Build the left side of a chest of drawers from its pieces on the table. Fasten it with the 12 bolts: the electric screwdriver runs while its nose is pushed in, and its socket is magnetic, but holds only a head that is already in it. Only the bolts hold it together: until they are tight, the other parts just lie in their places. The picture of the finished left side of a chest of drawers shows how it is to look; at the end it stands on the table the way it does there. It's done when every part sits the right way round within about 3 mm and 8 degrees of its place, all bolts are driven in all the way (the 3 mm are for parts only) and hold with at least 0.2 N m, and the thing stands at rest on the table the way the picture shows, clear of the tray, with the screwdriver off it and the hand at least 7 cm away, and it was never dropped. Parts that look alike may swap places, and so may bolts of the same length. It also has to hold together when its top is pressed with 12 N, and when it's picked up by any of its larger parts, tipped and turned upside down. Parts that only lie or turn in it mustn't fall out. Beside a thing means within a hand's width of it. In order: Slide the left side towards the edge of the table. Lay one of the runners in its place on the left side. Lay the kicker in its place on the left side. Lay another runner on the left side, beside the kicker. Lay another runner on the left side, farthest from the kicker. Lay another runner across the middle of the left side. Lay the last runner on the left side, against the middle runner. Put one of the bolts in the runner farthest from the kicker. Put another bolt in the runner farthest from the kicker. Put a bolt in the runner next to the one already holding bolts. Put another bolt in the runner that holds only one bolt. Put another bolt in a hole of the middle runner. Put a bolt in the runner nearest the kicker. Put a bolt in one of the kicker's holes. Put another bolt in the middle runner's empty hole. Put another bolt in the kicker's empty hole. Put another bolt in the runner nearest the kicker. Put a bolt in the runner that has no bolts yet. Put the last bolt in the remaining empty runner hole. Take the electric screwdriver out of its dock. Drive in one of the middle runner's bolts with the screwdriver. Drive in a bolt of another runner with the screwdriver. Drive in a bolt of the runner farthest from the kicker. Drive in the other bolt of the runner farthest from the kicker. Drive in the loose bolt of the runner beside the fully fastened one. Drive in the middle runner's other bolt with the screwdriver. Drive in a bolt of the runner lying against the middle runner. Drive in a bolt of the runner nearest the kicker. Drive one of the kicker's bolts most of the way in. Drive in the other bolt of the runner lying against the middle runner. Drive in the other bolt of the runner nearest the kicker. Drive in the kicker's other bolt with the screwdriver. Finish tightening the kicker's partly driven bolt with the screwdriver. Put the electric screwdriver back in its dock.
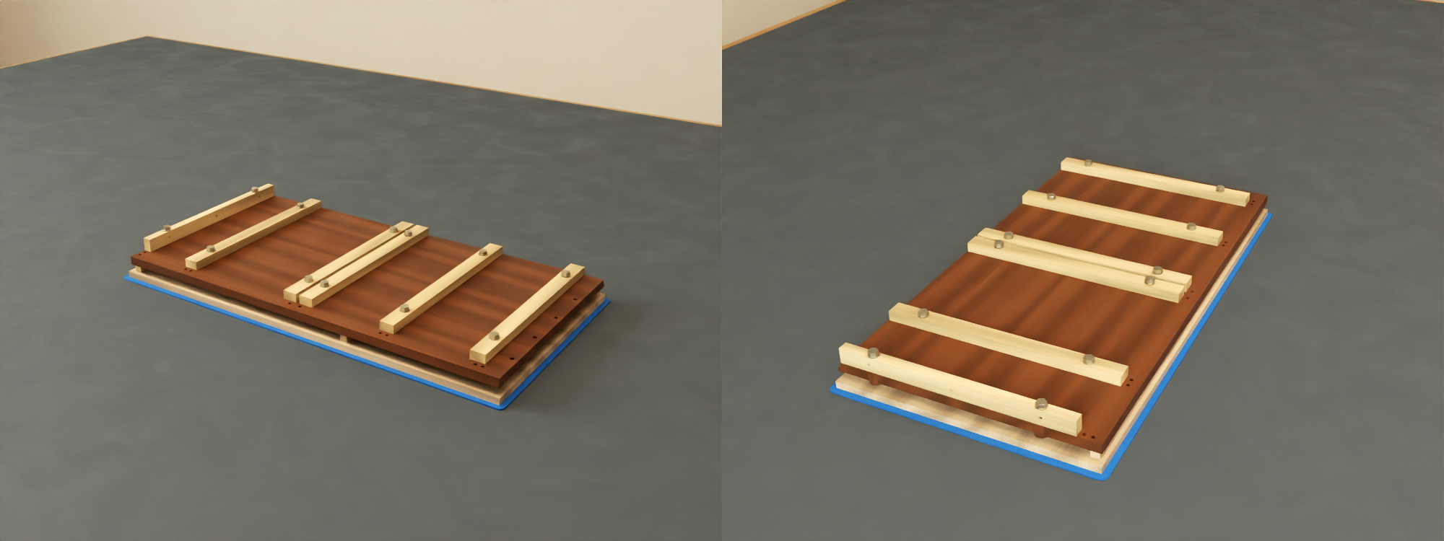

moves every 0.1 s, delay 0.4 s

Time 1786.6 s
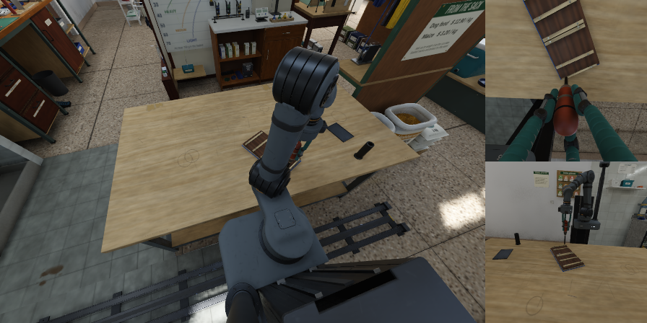C556 R555644359500600501547500588033e525539319

hold
R501499499
hold
hold
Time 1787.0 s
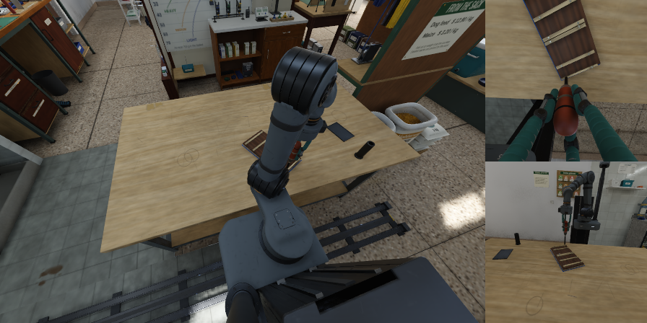C556 R555644359500600500547500588033e524539319

hold
hold
hold
hold
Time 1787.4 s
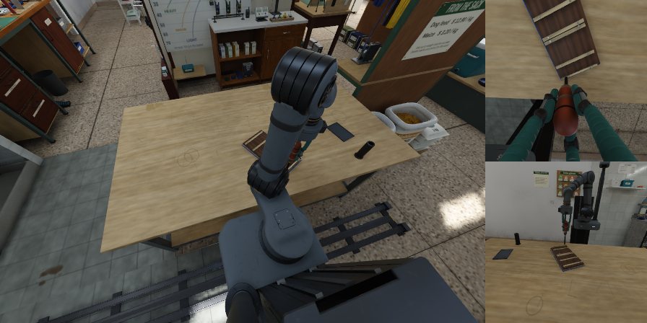C556 R555644359500600501547500588033e524539319

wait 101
R500498500
R500498499
hold
hold
hold
hold
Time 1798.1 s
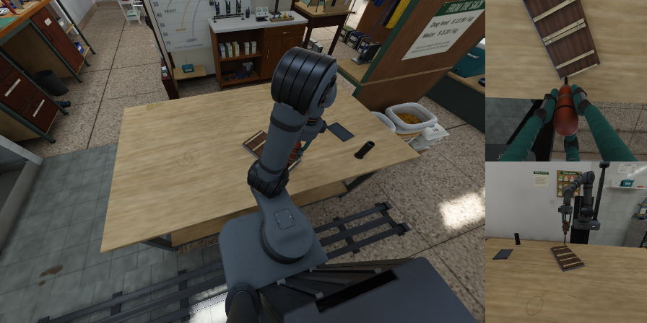C556 R555644359500600501547500588033e524539319

hold
hold
hold
hold
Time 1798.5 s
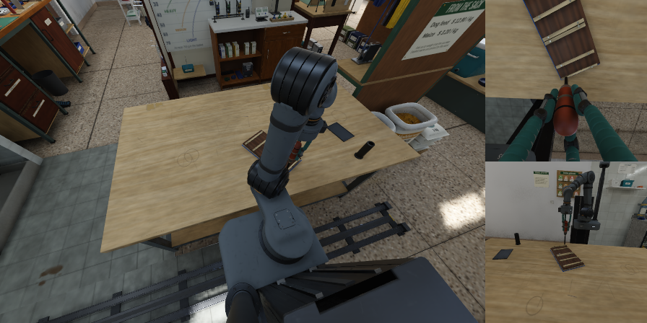C556 R555644359500600501547500588033e524539319

hold
hold
hold
hold
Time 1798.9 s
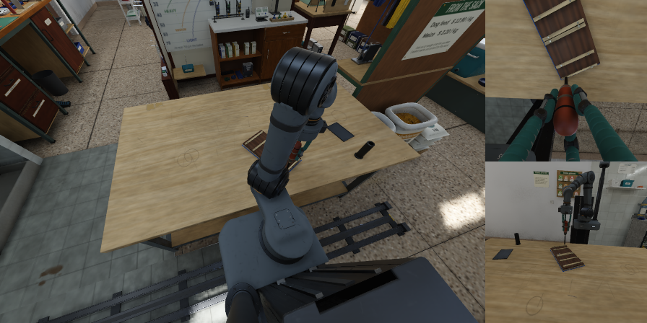C556 R555644359500600501547500588033e524539319

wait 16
R501499500
hold
hold
hold
hold
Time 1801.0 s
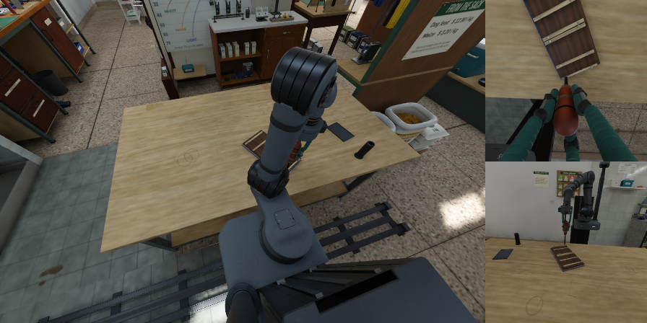C556 R555644359500600501547500588033e524539319

hold
hold
hold
hold
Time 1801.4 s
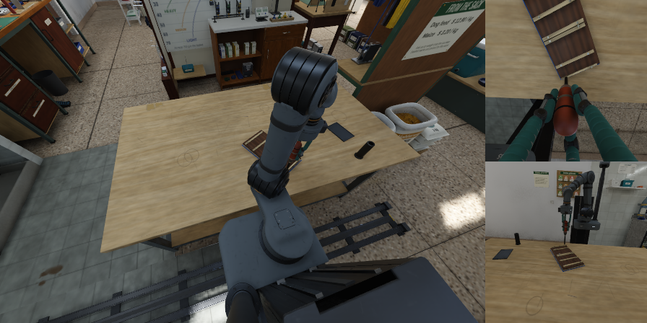C556 R555644359500600501547500588033e524539319

hold
hold
hold
hold
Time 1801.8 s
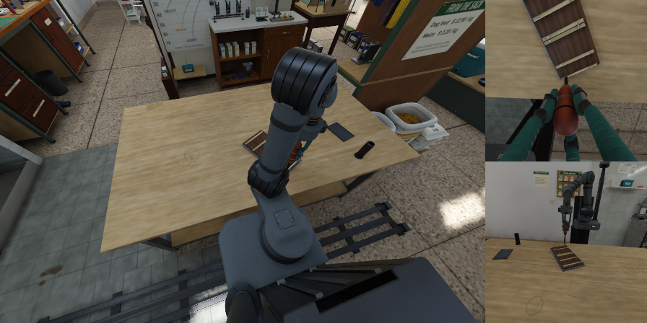C556 R555644359500600501547500588033e524539319

hold
hold
hold
hold
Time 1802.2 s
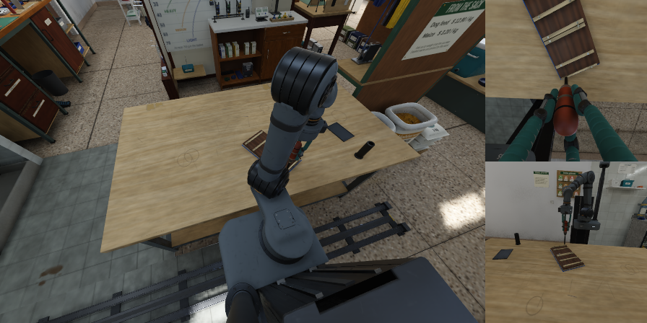C556 R555644359500600501547500588033e524539319

hold
hold
hold
hold
hold
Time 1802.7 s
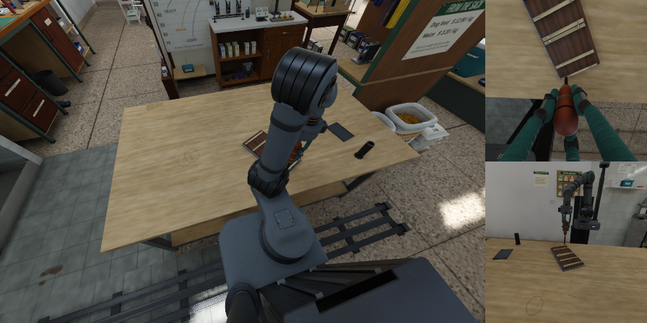C556 R555644359500600501547500588033e524539319

hold
hold
hold
hold
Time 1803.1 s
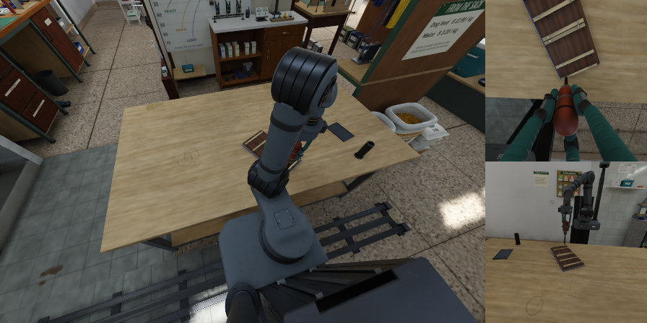C556 R555644359500600501547500588033e524539319

hold
hold
hold
R500501500
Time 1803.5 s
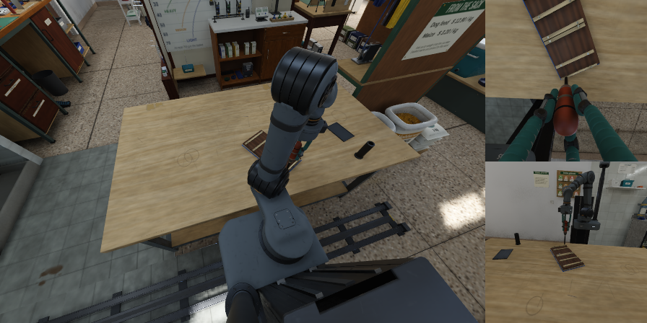C556 R555644359500600501547500588033e524539319

hold
hold
hold
hold
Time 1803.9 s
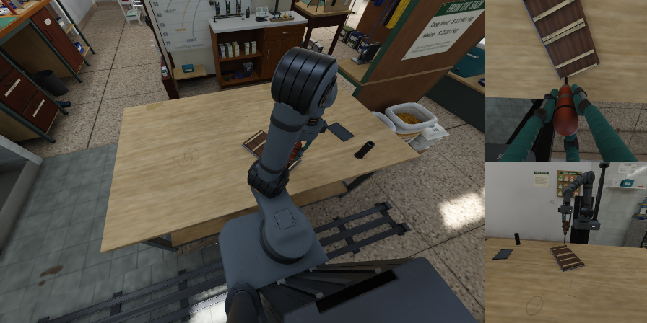C556 R555644359500600501547500588033e524539319

hold
hold
hold
hold
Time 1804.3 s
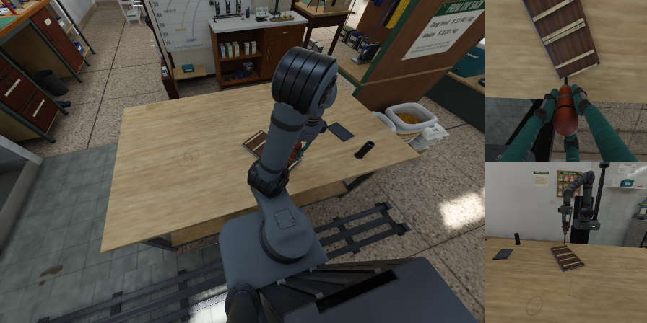C556 R555644359500600501547500588033e524539319

hold
hold
R500501500
R500504500
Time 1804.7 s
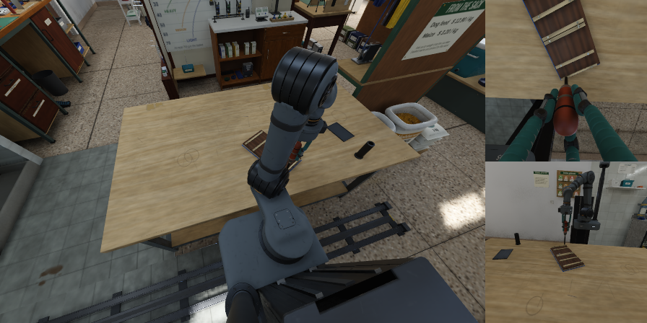C556 R555644359500600501547500588033e524539319

R500506500
R500506500
R500504500
hold
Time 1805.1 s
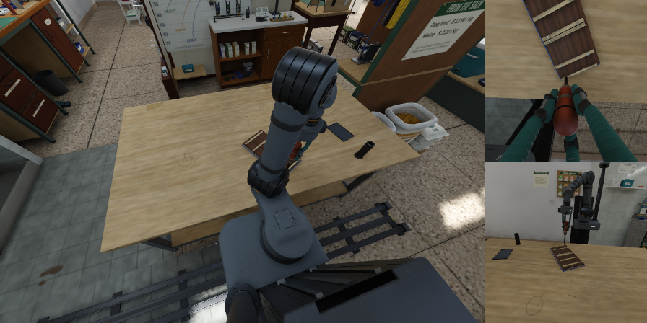C556 R555645359500600501547499588033e524539320

hold
hold
hold
hold
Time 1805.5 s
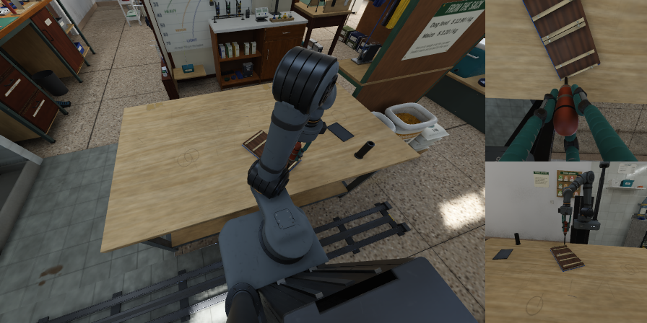C556 R555645359500600501547500588033e525539320

R500504500
hold
hold
hold
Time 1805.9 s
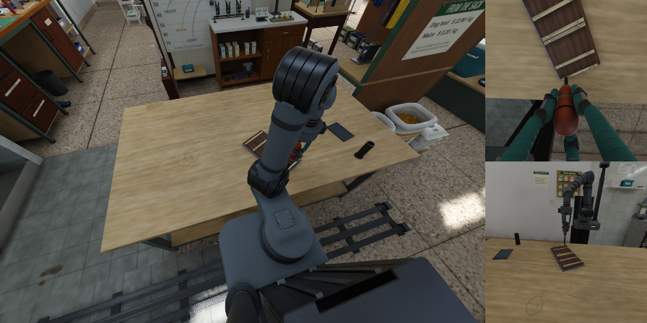C556 R555645359500600501547500588033e525539320

hold
hold
hold
hold
